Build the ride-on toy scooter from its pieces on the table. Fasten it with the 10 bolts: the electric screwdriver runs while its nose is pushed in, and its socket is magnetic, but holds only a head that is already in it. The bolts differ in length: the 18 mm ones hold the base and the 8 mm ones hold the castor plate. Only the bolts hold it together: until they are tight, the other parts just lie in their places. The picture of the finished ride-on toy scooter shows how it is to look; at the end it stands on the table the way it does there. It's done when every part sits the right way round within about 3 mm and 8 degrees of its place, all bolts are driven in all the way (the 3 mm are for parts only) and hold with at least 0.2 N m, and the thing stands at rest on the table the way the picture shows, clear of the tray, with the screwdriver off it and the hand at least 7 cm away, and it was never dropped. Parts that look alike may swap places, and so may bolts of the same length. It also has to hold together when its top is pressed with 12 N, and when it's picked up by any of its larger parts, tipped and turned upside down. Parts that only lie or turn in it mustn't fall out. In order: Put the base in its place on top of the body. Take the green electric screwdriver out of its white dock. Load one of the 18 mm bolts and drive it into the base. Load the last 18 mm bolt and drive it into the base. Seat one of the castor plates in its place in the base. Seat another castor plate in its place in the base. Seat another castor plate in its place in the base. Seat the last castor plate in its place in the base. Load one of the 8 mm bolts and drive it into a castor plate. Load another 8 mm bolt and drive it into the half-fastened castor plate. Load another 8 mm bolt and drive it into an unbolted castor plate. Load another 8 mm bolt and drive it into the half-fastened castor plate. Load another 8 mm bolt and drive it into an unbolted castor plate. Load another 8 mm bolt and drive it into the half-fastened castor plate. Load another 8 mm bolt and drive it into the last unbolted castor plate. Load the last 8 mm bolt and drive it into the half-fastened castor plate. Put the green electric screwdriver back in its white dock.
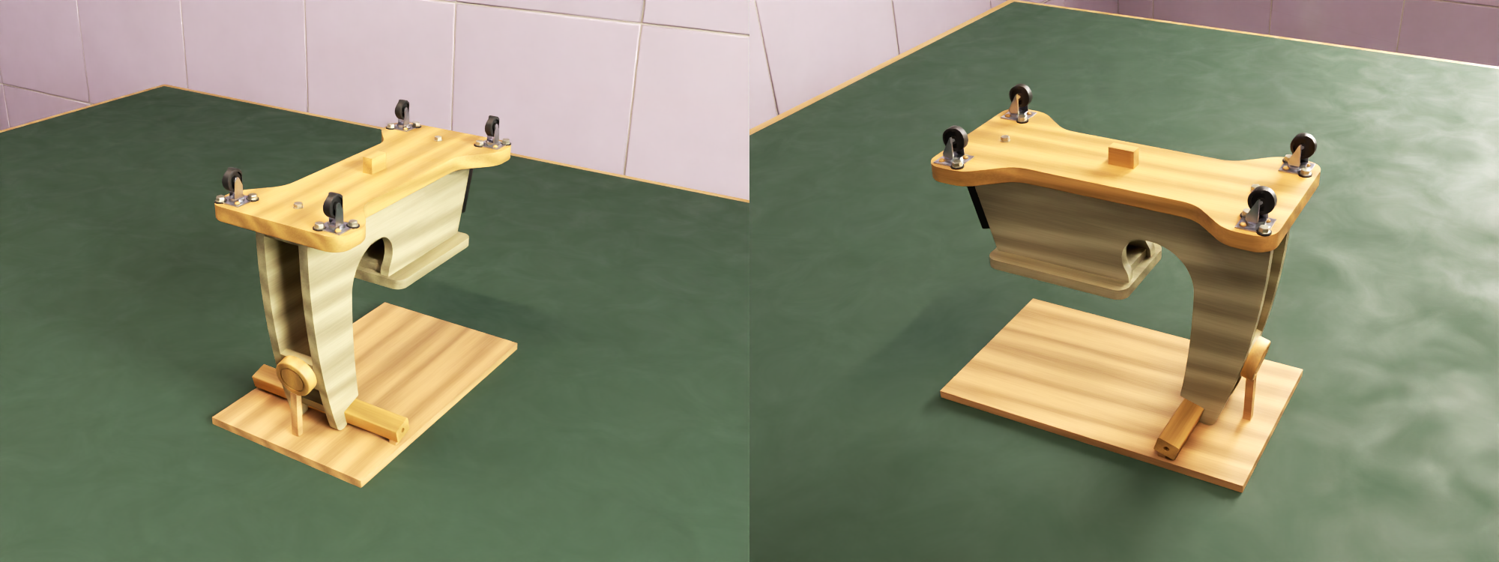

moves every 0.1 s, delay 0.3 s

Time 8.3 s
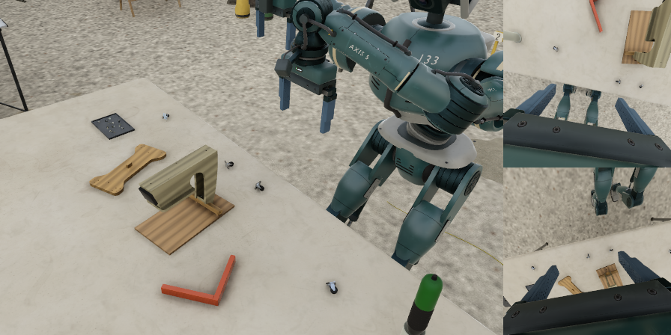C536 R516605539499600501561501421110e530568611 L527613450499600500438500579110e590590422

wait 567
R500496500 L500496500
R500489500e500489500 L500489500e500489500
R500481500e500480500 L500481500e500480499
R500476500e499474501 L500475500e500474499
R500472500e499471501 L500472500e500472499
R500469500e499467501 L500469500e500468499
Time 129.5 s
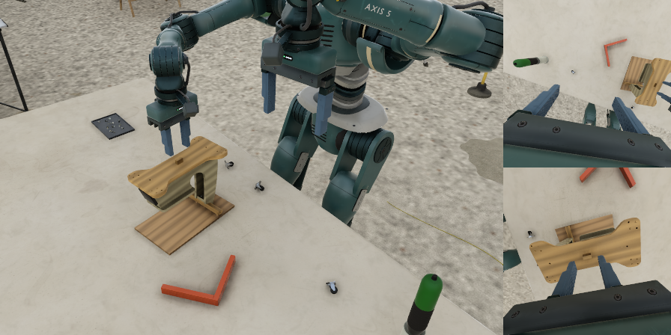C536 R457641464501600500433501426040e452598538 L519592408499600497426501567098e588559418

L537517469498488500500
L537518469498488500496
L537518469498489500500
L537517470498489500496
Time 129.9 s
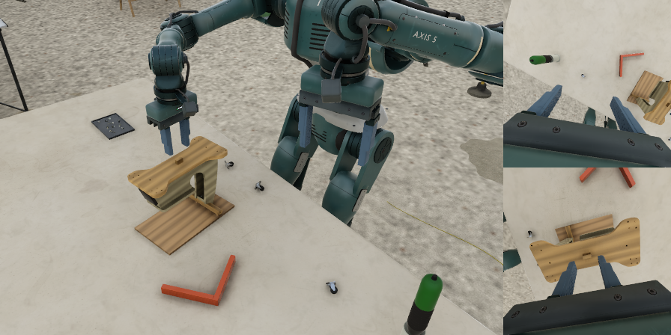C536 R457641464501600500433501426040e452598538 L534599395499600495415502553090e601565418

L536517469498488500500
L535519467498488500496e514507505
L534518466498489500500
L534517466498489501496
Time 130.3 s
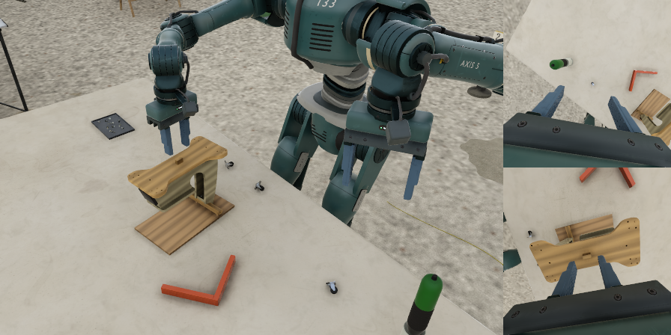C536 R457641464501600500433501426040e452598538 L549606381500600493407503538082e611572419

L534517468498488501500
L536517470498488501496
L537516470498488501500
L537516469498489501496
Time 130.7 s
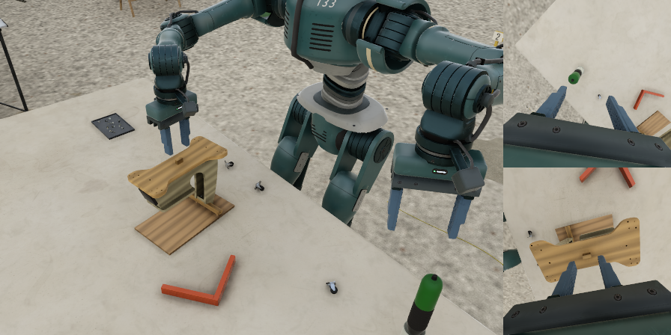C536 R457641464501600500433501426040e452598538 L563614366500600491402502521074e615575421

L537516469498489500500
L537515470497489500497
L534514472497489501500
L530513475498491501500
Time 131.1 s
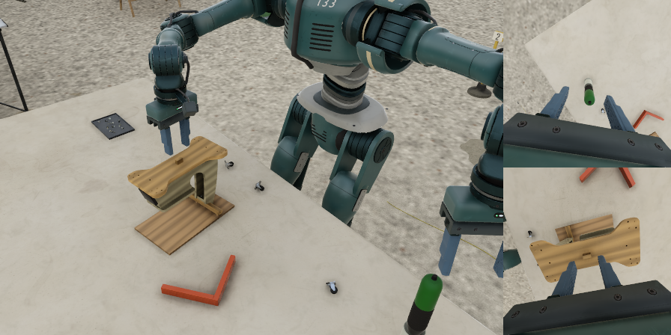C536 R457641464501600500433501426040e452598538 L579621352501599489400501504066e617577421

L520510482499493500500e488496495
Re501501499 L511506490499496500500
L504503496e497498499
L501502498499500500503
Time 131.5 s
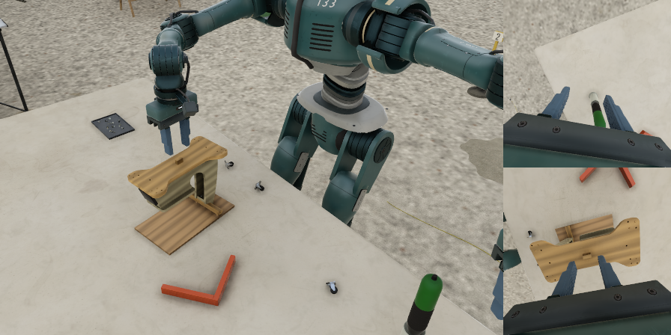C536 R457641464501600500433501426040e452598538 L593627340501599486401500489063e613578420

hold
L500500501500500500497
hold
L500500500
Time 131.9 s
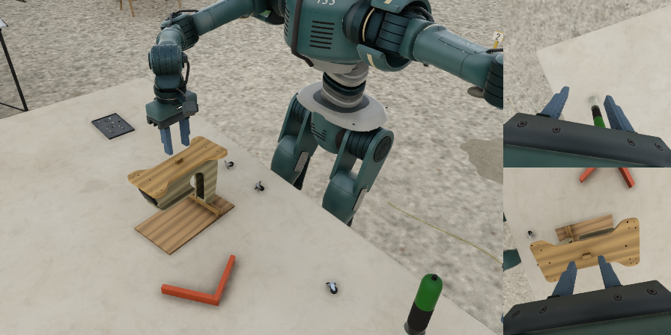C536 R457641464501600500433501426040e452598538 L594629338501599485401500487066e611577419

hold
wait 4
B500498500
B500493500
B500486500
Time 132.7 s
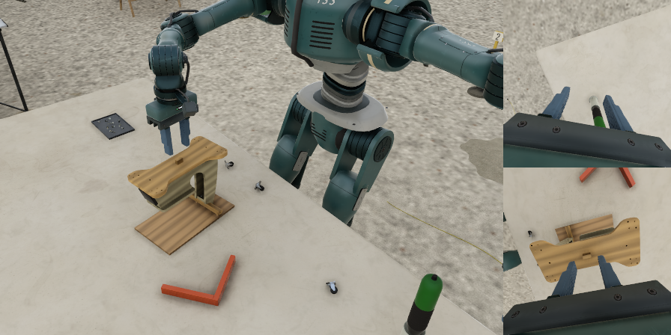C536 R457641464501600500433501426040e452598538 L594629339501599485401499487062e611577419

B500479500
B500473500
B500469500
B501467500
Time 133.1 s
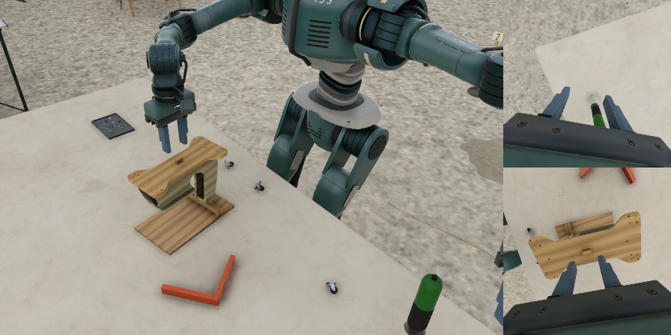C536 R455641467501600500433501426040e451598540 L592629342501599485401499487062e609577421

B501466501
B500466501
B500469500
B500473500
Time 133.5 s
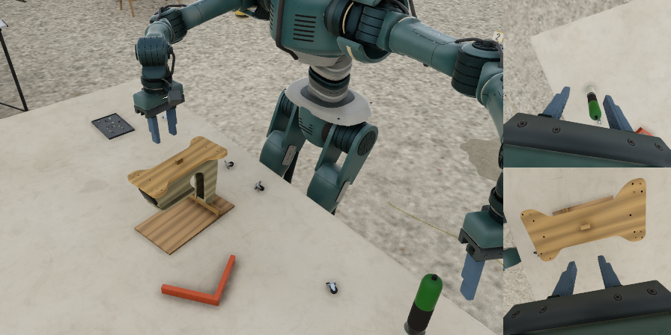C536 R446641478501600500433501426040e443598550 L583628352501599485401499487062e601577431

B500479500
B500485500
B500492500
hold
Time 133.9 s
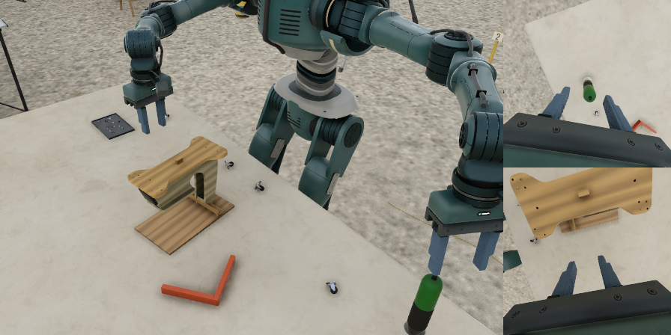C536 R438641488501600500433501426040e434598561 L576628362502599485401500487062e593577442

hold
hold
hold
hold
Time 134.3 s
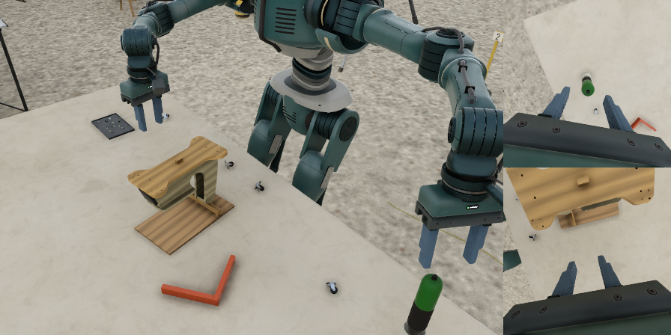C536 R437641490501600500433501426040e432598564 L574628365502599485401500487062e591577445

hold
hold
hold
hold
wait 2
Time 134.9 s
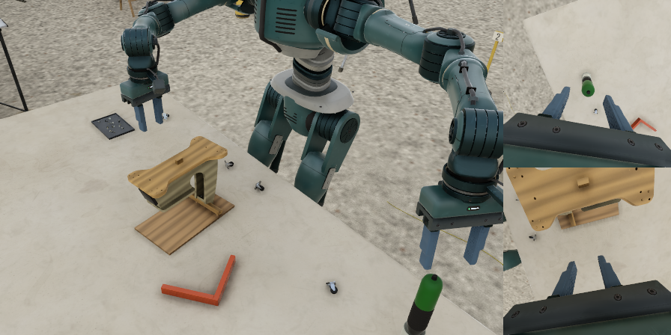C536 R437641490501600500433501426040e432598564 L574629365501599485401500487062e591577445

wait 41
R499500501500501500503
R497500504500504500500 L500499500500497500500
R493501509500509500493 L499500501500493500500
R485508519500519500500 L497505503500487500500
R479516528500528500491 L497511504500482500500
R475522533500534500500 L498513503500485500500
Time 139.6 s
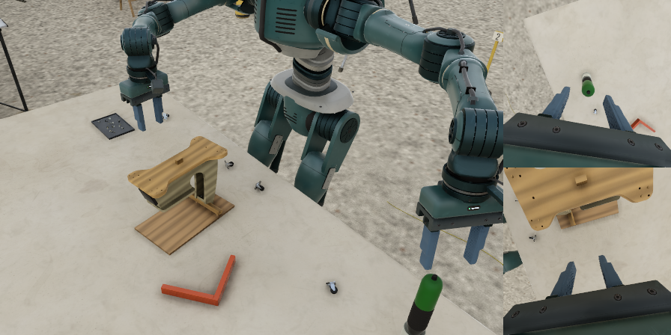C536 R436641492501600500429501430043e431598566 L574628365502599485402499482062e591577445

R473523535500537500497 L499511501500491500500
R472523537500538499500 L500507500500496500500
R471523538500539500496
R472523539501539500500
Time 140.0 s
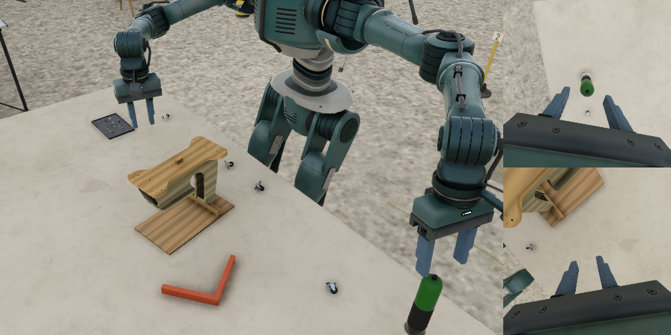C536 R427648503501600500407500464031e426603576 L573633366505599486407500464062e591578445

R474522539501539500497
R475522540500539500500
R475521539500539500497e501513537
R473520538500538500500
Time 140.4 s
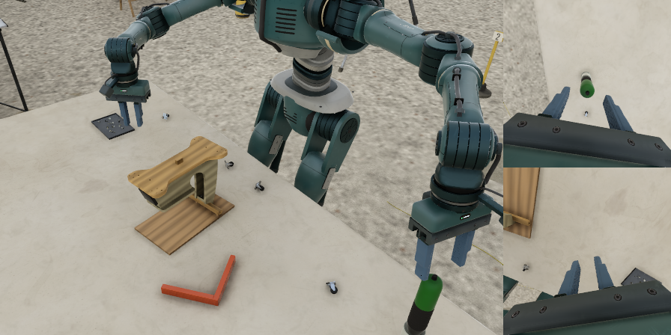C536 R416658519501600500402501520024e423609592 L573634365505599486408500462062e591578445

R471520536500538500497
R472521537500539500500
R473521538500539500497
R472521539501539500500
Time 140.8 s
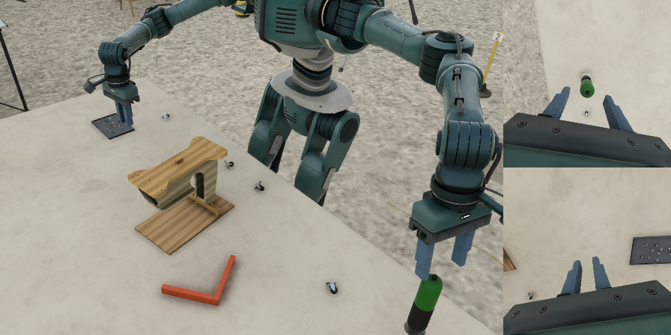C536 R405667536500600499429501570018e423614608 L573634365505599486408500462062e591578445

R471521538501539500497
R473522538500538500500
R475523538500538500500
R479525533500535500500
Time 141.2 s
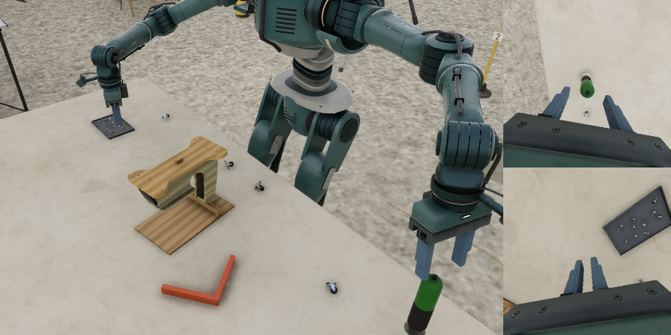C536 R393676553500600499479501598012e425616619 L573634365505599486408500462062e591578445

R484525525500529501500
R490521514500517501500
R495515505500506500503
R499508500
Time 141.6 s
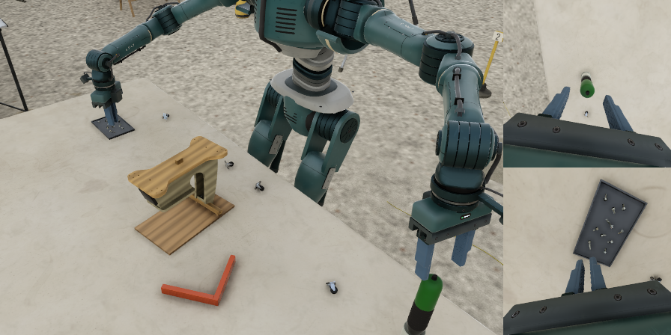C536 R383686568500600499532501595012e428618627 L573634365505599486408500462062e591578445

R500503500500499500495
hold
hold
hold
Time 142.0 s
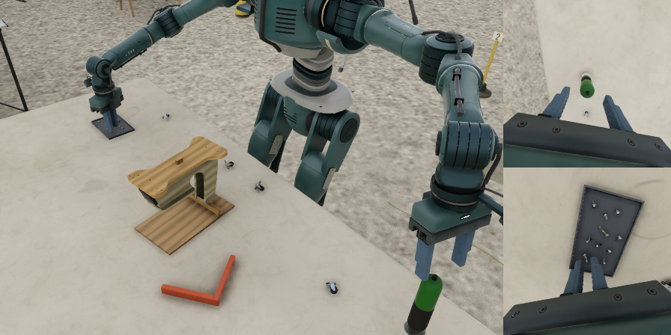C536 R381692570500600499541501591015e429620626 L573634365505599486408500462062e591578445

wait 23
L500504499
L500509497
L500518496
L499527497
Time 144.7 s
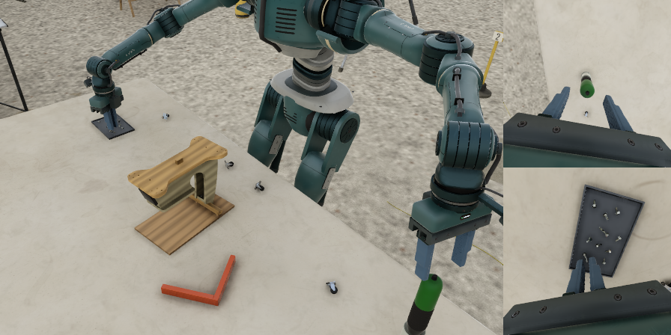C536 R381692570500600499541501591010e429620626 L573634365505599486408500462062e591578445

L500532499
L500533499
L500529499
L499523500
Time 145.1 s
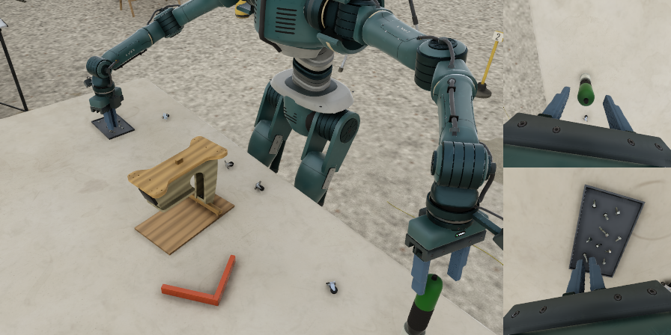C536 R381692570500600499541501591010e429620626 L573643364506599486408500462062e589580444

L500516501
L500512500
L500507500
L499503500
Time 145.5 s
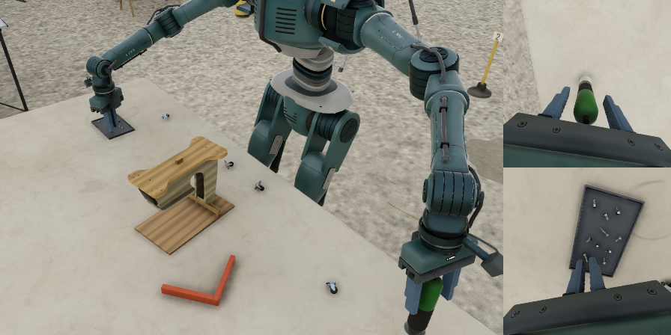C536 R381692570500600499541501591010e429620626 L573654364506599486408500462062e586585443

hold
hold
L500500500
hold
hold
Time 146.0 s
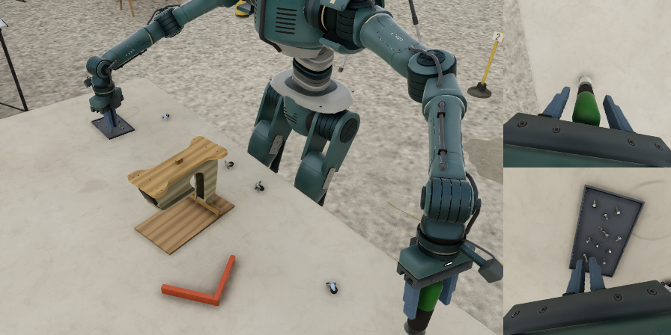C536 R381692570500600499541501591010e429620626 L573657364505599486408500462062e586586443

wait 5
L500500500500500500488
hold
L500500501500500500460
L500499501500500500460
L500499501500500500460
L500500500500500500466
hold
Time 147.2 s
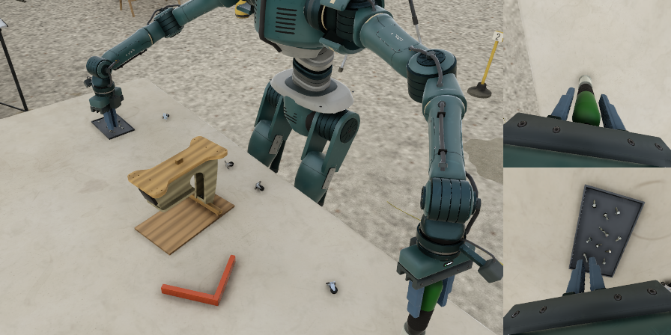C536 R381692570500600499541501591010e429620626 L573657364505599486408500462041e586586443

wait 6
L500498500
L500493500
L500488500
L500485501
